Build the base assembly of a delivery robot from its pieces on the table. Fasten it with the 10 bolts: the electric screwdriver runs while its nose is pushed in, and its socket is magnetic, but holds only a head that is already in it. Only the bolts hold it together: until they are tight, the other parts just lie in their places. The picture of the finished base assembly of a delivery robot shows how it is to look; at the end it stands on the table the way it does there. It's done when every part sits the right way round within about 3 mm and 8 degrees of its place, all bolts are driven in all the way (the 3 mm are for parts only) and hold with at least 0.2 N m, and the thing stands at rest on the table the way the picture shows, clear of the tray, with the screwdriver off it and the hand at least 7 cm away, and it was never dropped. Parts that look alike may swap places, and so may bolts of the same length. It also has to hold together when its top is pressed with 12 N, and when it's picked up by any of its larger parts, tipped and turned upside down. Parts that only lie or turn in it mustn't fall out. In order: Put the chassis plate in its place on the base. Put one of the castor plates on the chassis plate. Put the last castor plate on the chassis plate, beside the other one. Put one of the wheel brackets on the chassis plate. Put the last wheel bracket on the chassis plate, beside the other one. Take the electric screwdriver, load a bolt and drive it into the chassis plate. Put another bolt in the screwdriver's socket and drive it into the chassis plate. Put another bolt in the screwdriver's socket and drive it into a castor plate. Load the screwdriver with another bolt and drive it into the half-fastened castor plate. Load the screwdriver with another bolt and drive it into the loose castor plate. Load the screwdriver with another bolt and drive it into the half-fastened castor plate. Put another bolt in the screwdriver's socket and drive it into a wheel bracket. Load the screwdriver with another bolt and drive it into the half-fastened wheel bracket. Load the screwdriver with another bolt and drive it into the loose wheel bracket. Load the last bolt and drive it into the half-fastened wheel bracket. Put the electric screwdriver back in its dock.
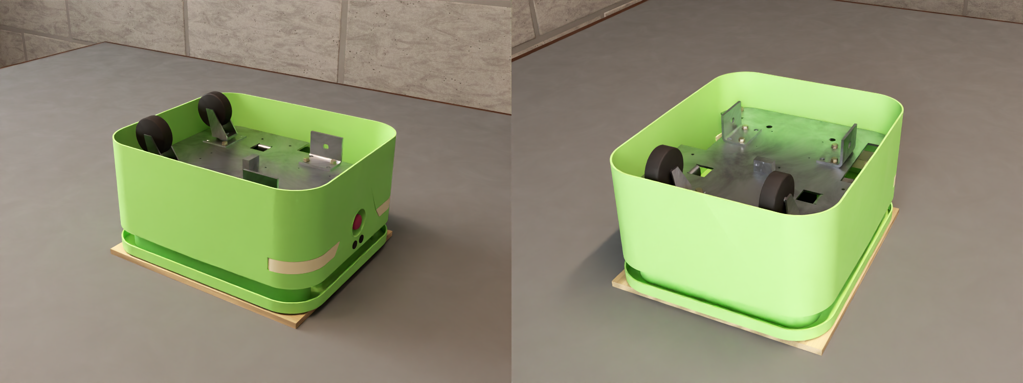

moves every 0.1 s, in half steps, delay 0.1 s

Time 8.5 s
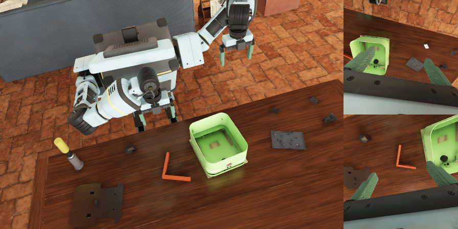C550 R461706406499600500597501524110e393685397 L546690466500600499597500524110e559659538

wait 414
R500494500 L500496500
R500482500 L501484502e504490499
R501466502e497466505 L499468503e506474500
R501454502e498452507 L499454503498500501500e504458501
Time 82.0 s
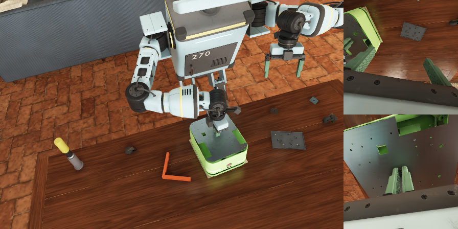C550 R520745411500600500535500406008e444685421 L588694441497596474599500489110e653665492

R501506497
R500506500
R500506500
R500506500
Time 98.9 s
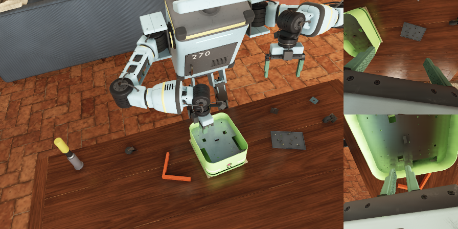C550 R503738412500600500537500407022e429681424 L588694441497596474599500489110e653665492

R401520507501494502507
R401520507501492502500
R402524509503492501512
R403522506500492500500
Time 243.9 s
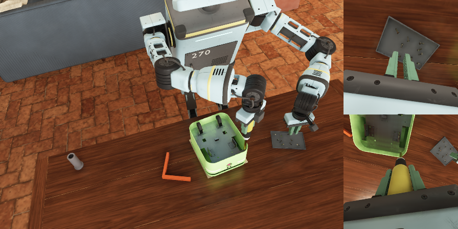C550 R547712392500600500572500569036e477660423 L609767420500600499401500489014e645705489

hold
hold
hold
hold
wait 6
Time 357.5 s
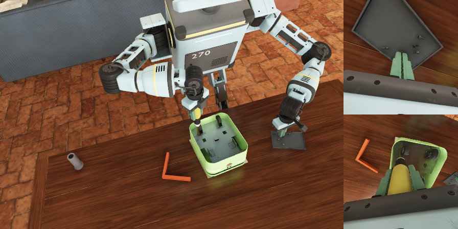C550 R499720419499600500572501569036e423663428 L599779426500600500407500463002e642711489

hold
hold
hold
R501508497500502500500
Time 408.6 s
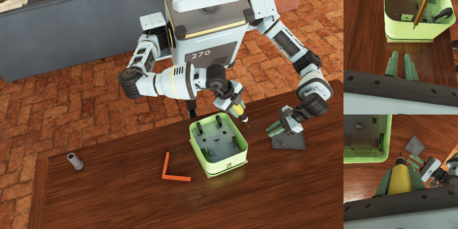C550 R541704409540592502567470568036e443666421 L577744407433574495488496599014e632718482

R462470588499500549500 L567534537521476453500
R460470589498500547500 L562532535518472452500
R463494581499500536500e532458508 L560534535516470453500
R474522569501500521500 L562530536512470452500e523488512
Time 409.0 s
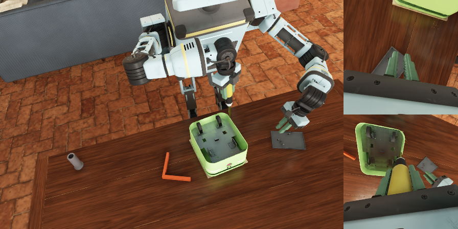C550 R532698428506600500573496569036e451651423 L591752416463593497466489594014e639713487

R485546545e506508498 L565532538508472455500
R494558519501500504500 L566538540507474458500e519500519
R501544504e503514495 L555532528503480470500
R499546503 L537554528505490484500
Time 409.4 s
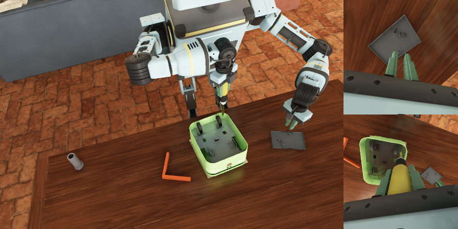C550 R529709436500600500573500569036e453652423 L605759424495600499445498584014e644710491

R502510499 L521534508499496492500
R500504500 L508534506
L499524503
hold
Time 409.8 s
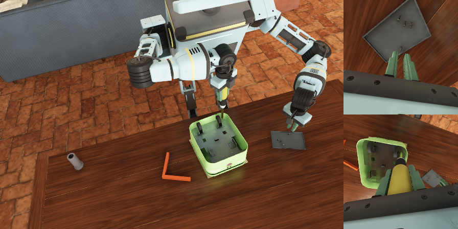C550 R529712436499600500573500569036e453654422 L609767426501600500443500582014e645714494

R500498500
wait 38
L500502500500500500496
R497508499 L497514499e495498497
R497516497 L492530496
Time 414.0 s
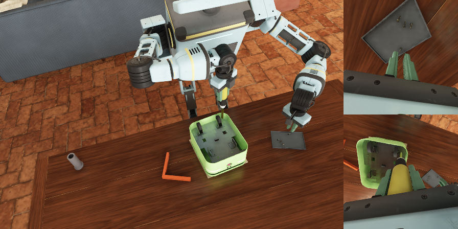C550 R529713436500600500573500569036e453655422 L609768426500600500443500582010e645715494

R497518497 L492538494
R496518499 L491540497
R497514499 L495530497
R500510500 L499522498500500500500
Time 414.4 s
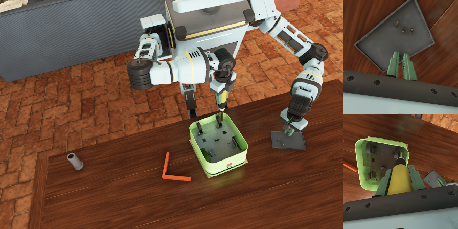C550 R528717435499600500573500569036e453656422 L607776425500600500443500582010e642717494

R500508500 L499514498
R500506500 L498506501
R500504500
hold
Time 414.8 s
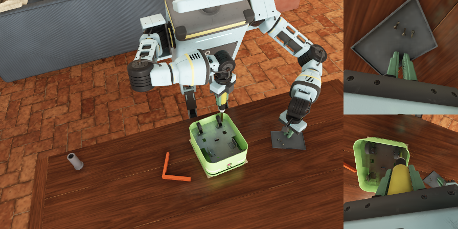C550 R528719435499600500573500569036e453658421 L607779425500600500443500582010e641718494

hold
L500500500500500500497
hold
hold
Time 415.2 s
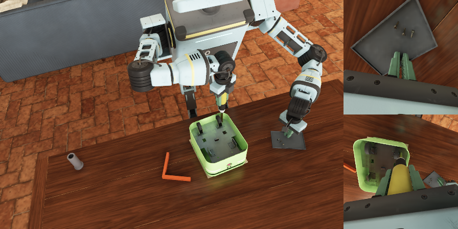C550 R528719435499600500573500569036e453658421 L607779425500600500443500582007e641718494

hold
L500500500500500500497
L498500494
L496500487
L495500485
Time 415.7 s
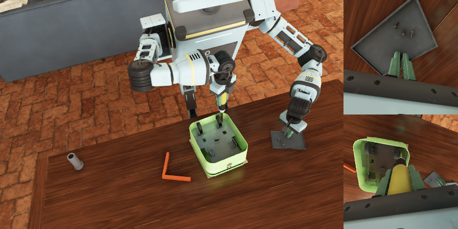C550 R528719435499600500573500569036e453658421 L607779425500600500443500582006e641718493

L496500487
L499500490
L500500494500500500503
hold
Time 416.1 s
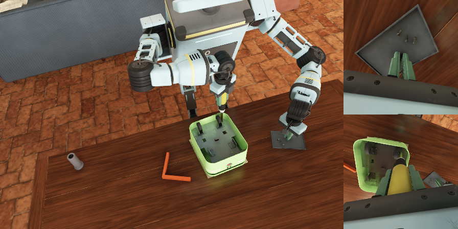C550 R528719435500600500573500569036e453658421 L606779422500600500443500582006e639718491

hold
L505500503
L510500505
L513500508
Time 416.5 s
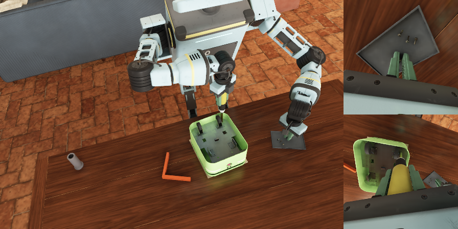C550 R528719435499600500573500569036e453658421 L606779421500600500443500582008e639718491

L511498509
L511498509
L511500507
L508502506
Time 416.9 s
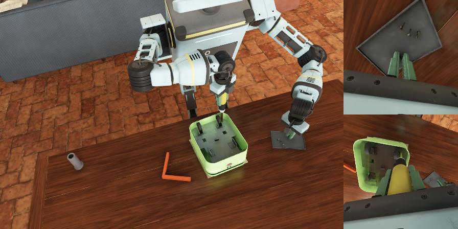C550 R528719435499600500573500569036e453658421 L609778423500600500443500582008e641718493

L506502504
hold
hold
L500502500500500500492
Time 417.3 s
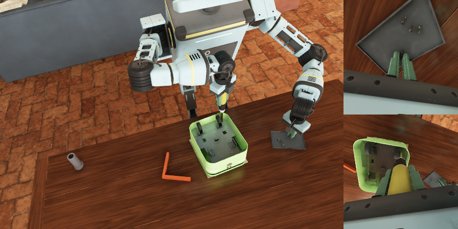C550 R528719435499600500573500569036e453658421 L610779424500600500443500582008e642718494

hold
hold
hold
hold
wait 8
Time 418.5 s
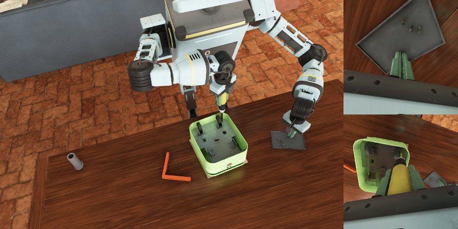C550 R528719435500600500573500569036e453658421 L610779424500600500443500582002e642718494

R501500497
R502504493
R501504497
R498504507
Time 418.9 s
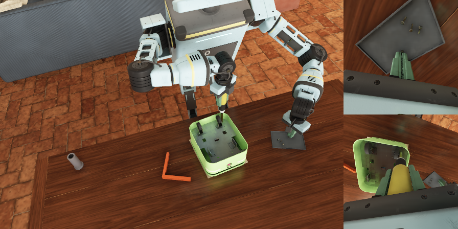C550 R528720435499600501573500569036e453658421 L610779424500600500443500582002e642718494

hold
R499504498
R502502493
R501502497
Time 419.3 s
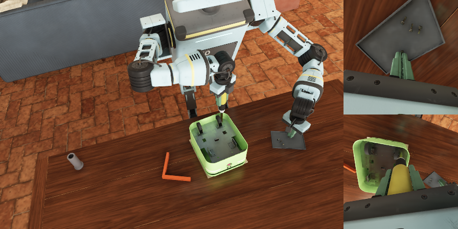C550 R528720435499600500573500569036e453658421 L610779424500600500443500582002e642718494

R501504502
R501506502
R500510500
R500512500
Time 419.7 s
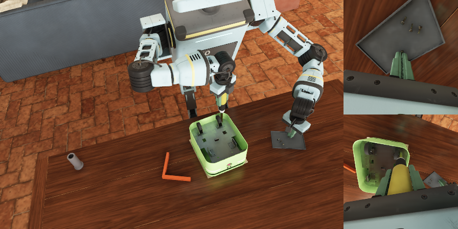C550 R528720436499600500573501569036e453659421 L610779424500600500443500582002e642718494

R500512500
hold
R499510498
hold
